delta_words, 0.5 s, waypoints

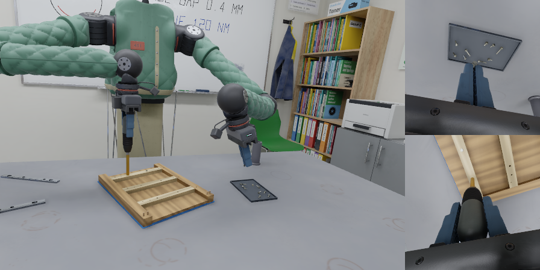R -226 190 777, 0 100 0, 56 0 -83, 31. L 160 252 742, 33 94 9, -32 2 95, 2. Camera 362, 2 23 97, 100 -7 0

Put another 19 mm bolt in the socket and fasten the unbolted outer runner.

R down 5 tipaway 0 close 30 L left 1 up 6 away 1 tipaway 2 cw 4 tipright 1 close 2
